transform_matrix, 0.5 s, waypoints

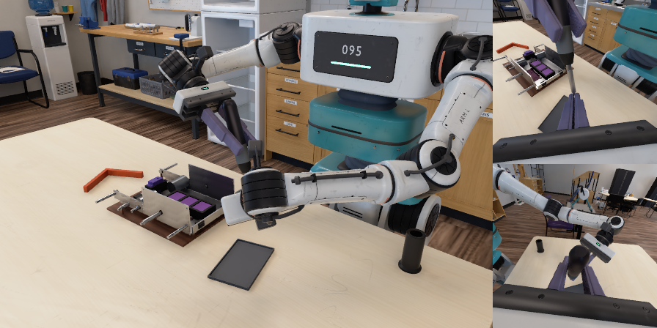R 437 -67 273, 7 87 -49, 100 -8 0, 30. L 448 -23 138, -57 -54 -61, -77 60 19, 2. Base. Camera 990 442 577, -67 -61 -42, -67 74 -1
right matrix: 0.042 0.997 0.070 0.437 0.490 -0.082 0.868 -0.067 0.871 -0.002 -0.492 0.273; gripper: 0.030
left matrix: -0.267 -0.773 -0.575 0.448 -0.583 0.605 -0.542 -0.023 0.767 0.190 -0.613 0.138; gripper: 0.002
base: 0.000 0.000 0.000

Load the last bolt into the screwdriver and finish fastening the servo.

right matrix: 0.044 0.997 0.070 0.437 0.491 -0.082 0.867 -0.067 0.870 -0.003 -0.493 0.273; gripper: 0.000
left matrix: -0.268 -0.775 -0.572 0.448 -0.583 0.604 -0.544 -0.024 0.767 0.188 -0.613 0.139; gripper: 0.017
